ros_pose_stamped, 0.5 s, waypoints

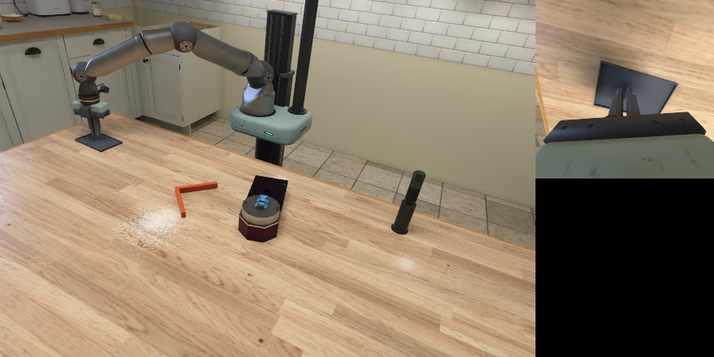R 571 -402 30, 1 0 -100, -32 95 -1, 6. Base. Camera 1330 682 617, -77 -36 -53, -47 88 8
pose: {position: {x: 0.5712, y: -0.4017, z: 0.0295}, orientation: {x: -0.163, y: 0.987, z: -0.003, w: 0.006}}
gripper: {position: 0.0056}
base: {forward: 0.0000, left: 0.0000, turn_left: 0.000}

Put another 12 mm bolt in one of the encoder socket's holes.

pose: {position: {x: 0.5704, y: -0.3979, z: 0.0197}, orientation: {x: -0.163, y: 0.987, z: -0.003, w: 0.005}}
gripper: {position: 0.0078}
base: {forward: 0.0000, left: -0.0008, turn_left: 0.000}
